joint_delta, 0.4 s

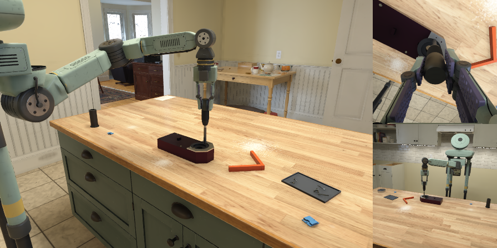R joints -12 111 90 73 70 96 -92, 757 -268 975, 1 -1 -100, 50 -87 1, 30. Torso joints 620. Base. Camera 3 -878 1222, 69 65 -32, 68 -73 -1

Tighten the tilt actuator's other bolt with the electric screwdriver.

R500498502502501498499471
